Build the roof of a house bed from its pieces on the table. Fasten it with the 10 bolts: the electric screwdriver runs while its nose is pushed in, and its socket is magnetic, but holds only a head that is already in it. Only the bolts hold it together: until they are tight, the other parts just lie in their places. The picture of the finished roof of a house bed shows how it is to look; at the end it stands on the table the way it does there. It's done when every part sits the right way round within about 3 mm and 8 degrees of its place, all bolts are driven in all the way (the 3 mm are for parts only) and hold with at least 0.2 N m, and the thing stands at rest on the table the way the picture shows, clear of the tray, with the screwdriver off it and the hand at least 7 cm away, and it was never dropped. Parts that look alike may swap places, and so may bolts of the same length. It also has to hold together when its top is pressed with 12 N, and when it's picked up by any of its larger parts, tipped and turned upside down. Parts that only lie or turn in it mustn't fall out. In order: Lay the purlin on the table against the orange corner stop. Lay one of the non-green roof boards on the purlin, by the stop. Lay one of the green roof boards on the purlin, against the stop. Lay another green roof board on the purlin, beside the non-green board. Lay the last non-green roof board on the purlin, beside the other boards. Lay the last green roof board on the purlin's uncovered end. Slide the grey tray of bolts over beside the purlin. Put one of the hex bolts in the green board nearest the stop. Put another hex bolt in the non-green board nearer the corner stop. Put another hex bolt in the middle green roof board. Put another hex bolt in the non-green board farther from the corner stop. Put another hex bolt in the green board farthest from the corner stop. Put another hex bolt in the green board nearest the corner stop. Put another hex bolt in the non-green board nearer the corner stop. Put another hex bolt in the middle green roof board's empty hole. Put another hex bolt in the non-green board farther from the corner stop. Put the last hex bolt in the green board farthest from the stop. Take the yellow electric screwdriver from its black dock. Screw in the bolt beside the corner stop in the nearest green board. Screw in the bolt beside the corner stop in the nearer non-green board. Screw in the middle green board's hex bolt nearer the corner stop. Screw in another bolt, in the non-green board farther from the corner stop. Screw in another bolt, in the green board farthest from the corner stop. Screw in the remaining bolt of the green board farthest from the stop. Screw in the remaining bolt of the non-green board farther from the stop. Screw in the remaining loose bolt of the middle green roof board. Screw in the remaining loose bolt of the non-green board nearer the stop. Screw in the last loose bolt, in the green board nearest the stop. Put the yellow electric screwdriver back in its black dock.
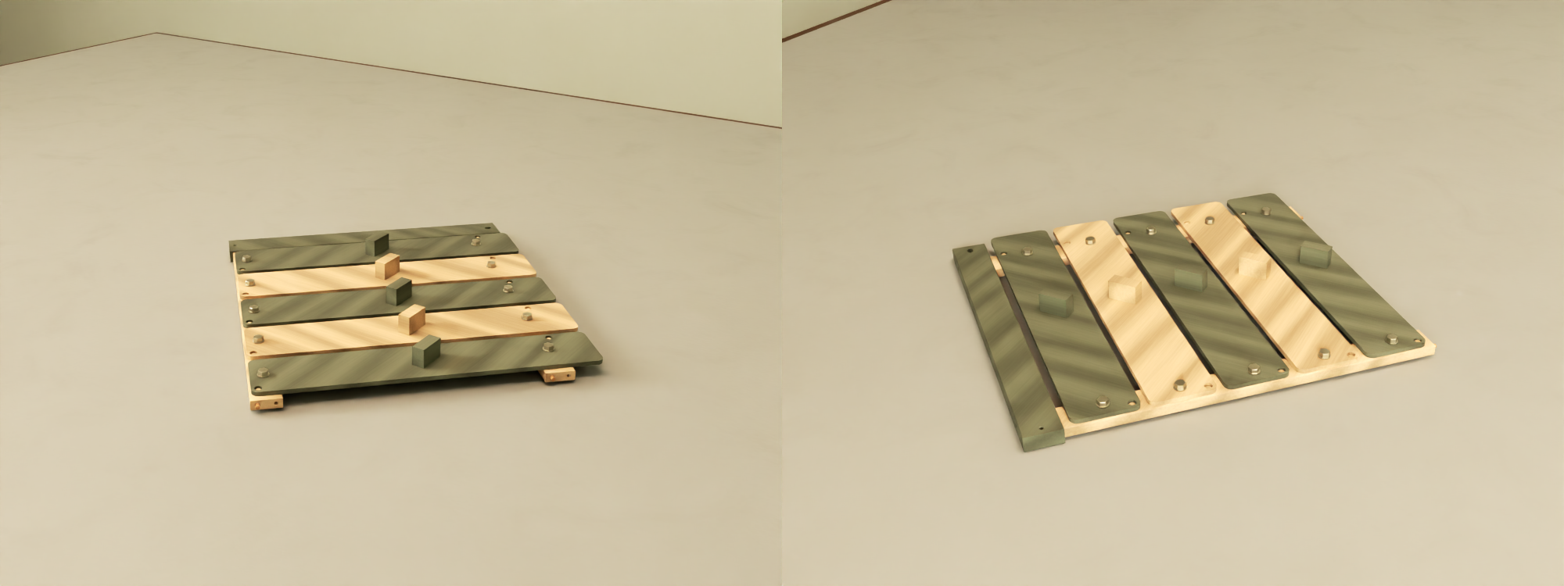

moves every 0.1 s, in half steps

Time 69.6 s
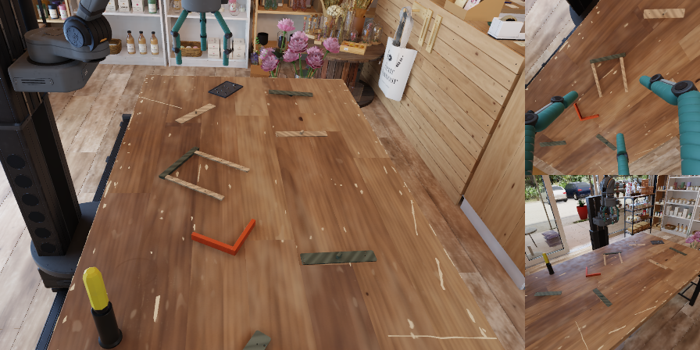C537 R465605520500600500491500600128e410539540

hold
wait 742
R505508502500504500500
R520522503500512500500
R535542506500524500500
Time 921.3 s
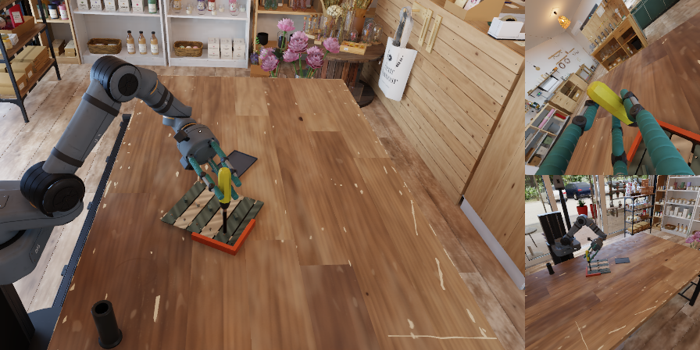C537 R489658442556524420418501443045e421600467

R497504499
R497504499
R497504499
R498504501
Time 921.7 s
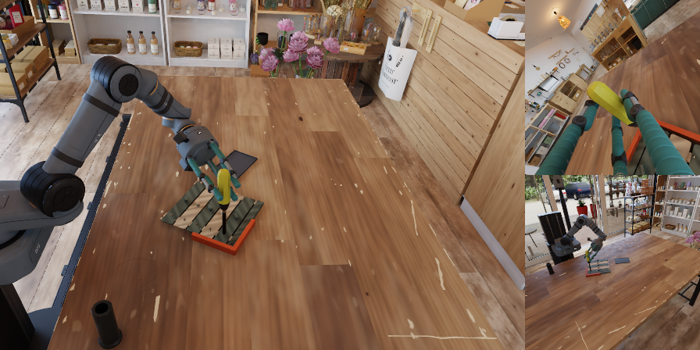C537 R489659442556524420418501443045e422600468

R500504500
R498504501
R498506501
hold
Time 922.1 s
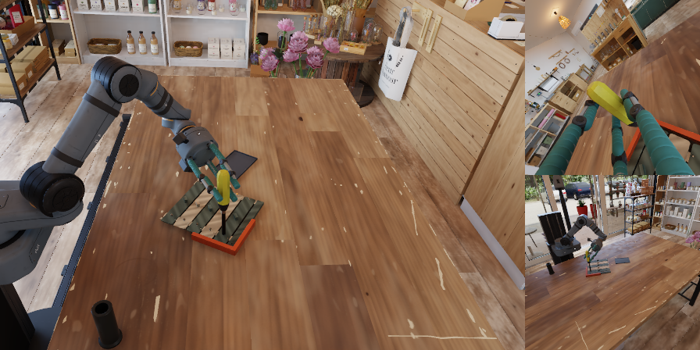C537 R489659442556523420418501443045e422600468

hold
hold
hold
hold
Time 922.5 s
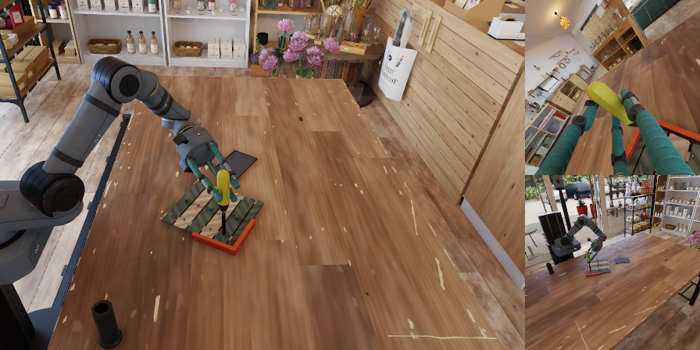C537 R489660442556523420418501443045e422601468

hold
hold
hold
hold
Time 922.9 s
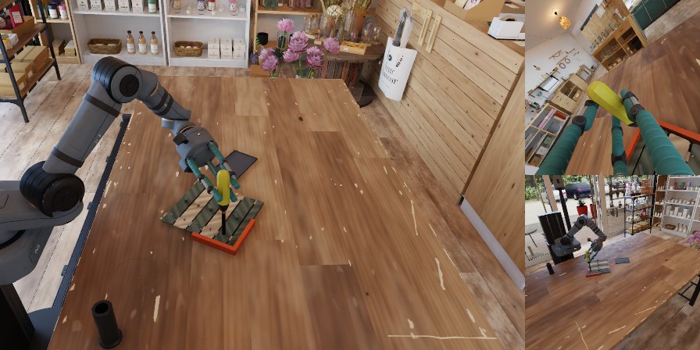C537 R489659442556523420418501443045e422601468

hold
hold
hold
hold
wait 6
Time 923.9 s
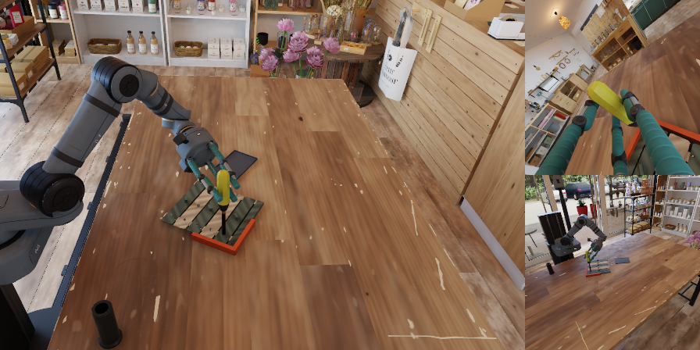C537 R489659442556523420418501443045e422601468

hold
hold
hold
hold
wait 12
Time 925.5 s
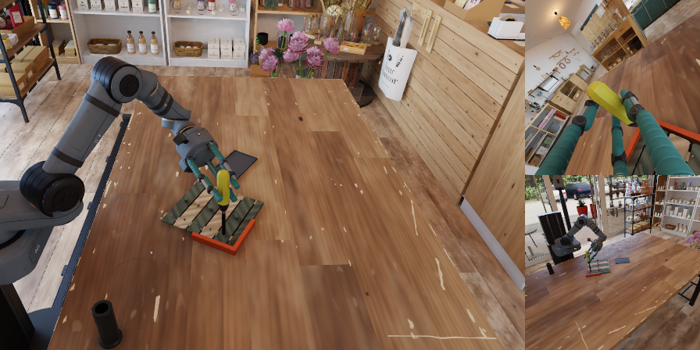C537 R489659442556523420418501443045e422601468

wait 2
R500508500
R500512500
R500514500
R502514499
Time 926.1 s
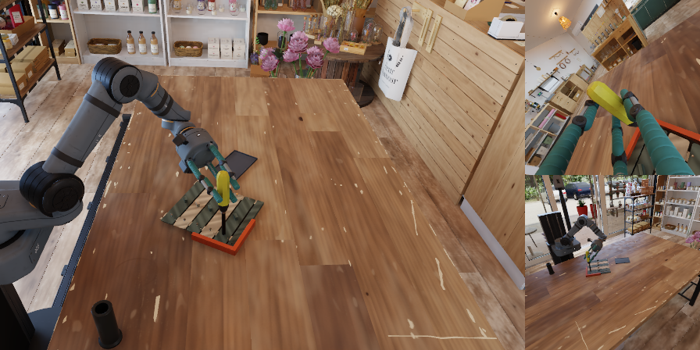C537 R488660442556523420418501443045e422601469

R502516499
R502518499
R502520499
hold
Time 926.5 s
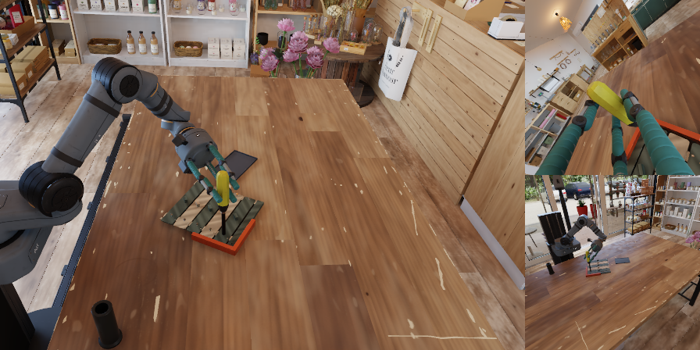C537 R488660442556523420418502443045e422601469

R504520498502500504500
R504522498
hold
hold
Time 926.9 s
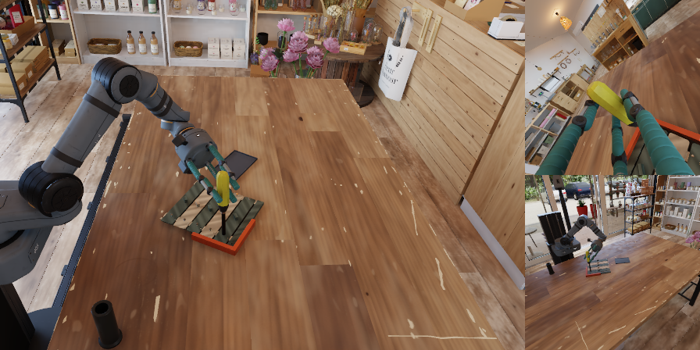C537 R488660442556523421418502442045e422602469

hold
hold
hold
hold
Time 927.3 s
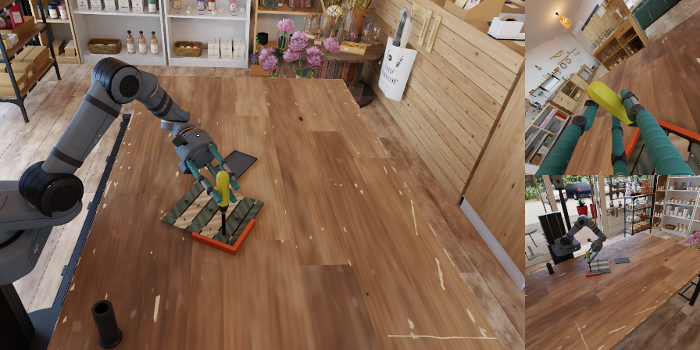C537 R488661442556523421418501442045e422602469

hold
hold
R502522499
hold
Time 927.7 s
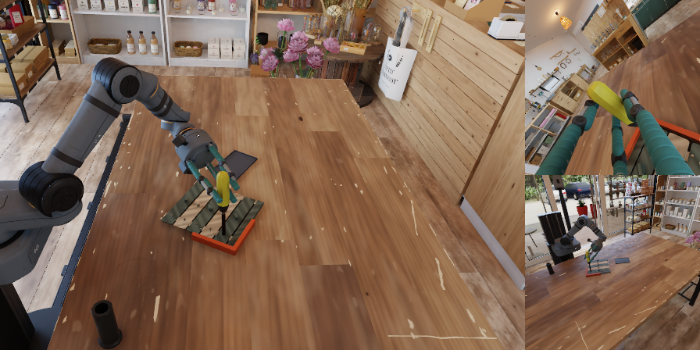C537 R488661442556523421418501442045e422602469

hold
hold
hold
hold
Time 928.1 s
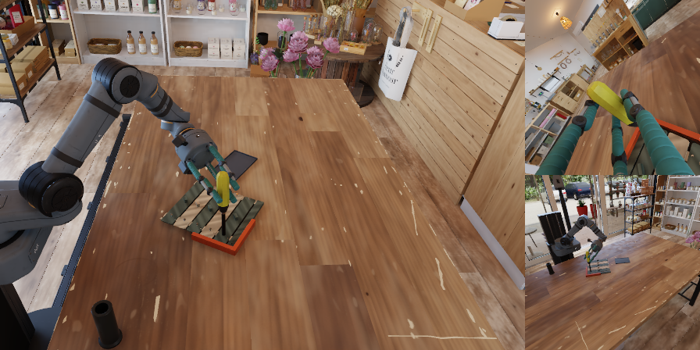C537 R488661442556522421418501442045e422602469

hold
hold
R504522498
hold
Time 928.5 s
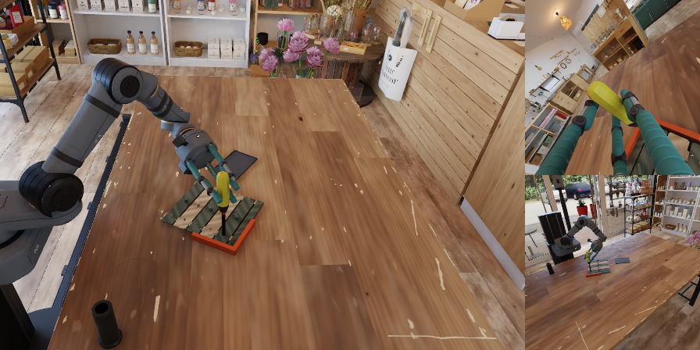C537 R488661442556523421418501442045e422602469

hold
hold
hold
hold
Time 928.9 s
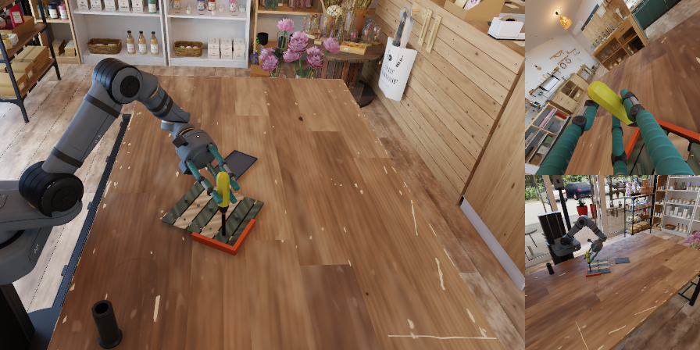C537 R488661442556523421418501442045e422602469

hold
R501522497
hold
hold
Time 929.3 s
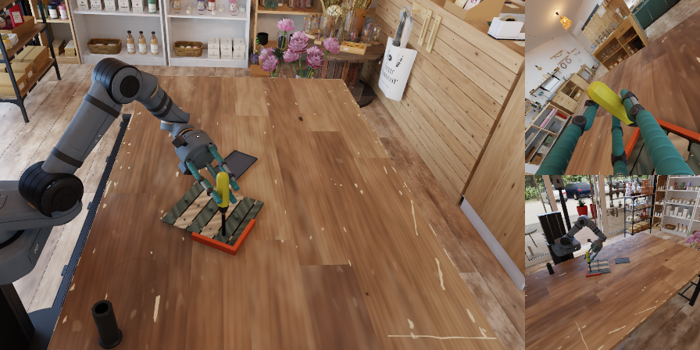C537 R488661442557523421419501442045e422602469

hold
hold
hold
hold
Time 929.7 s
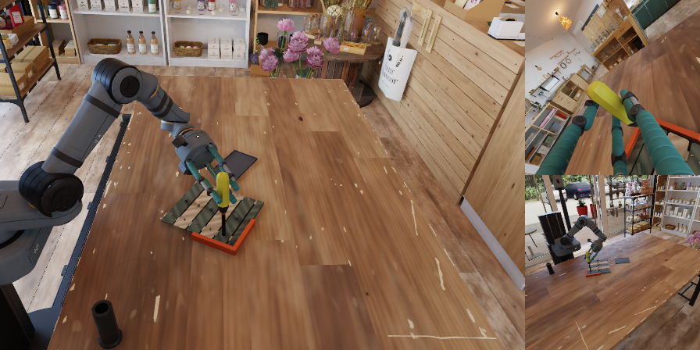C537 R488661442556523421418502442045e422602469

hold
hold
Re501492527
hold
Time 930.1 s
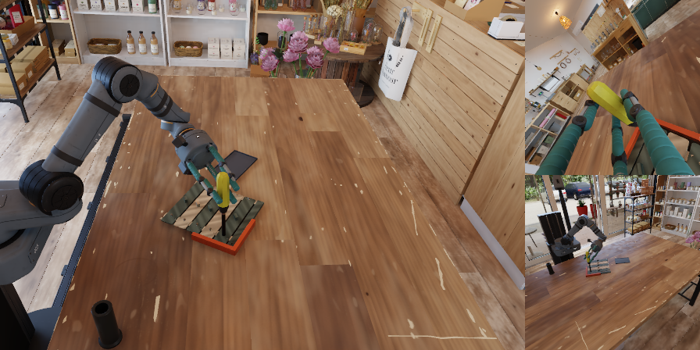C537 R488661442556523421418502442045e422600471

hold
hold
hold
hold
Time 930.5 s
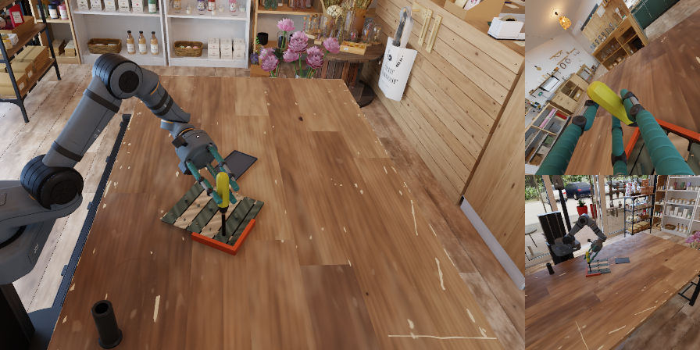C537 R488661442556523421418502442045e422600472

hold
hold
hold
hold
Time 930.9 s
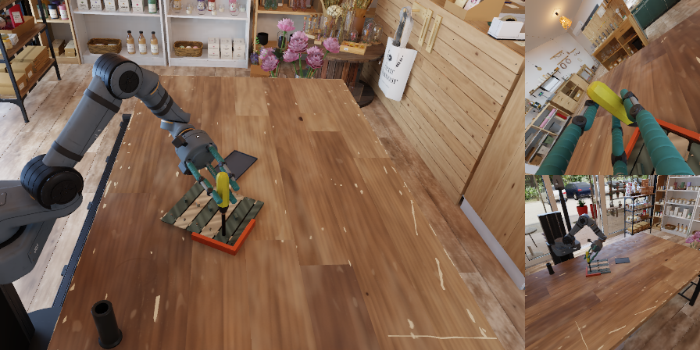C537 R488661442556523421418502442045e422600472

hold
hold
hold
hold
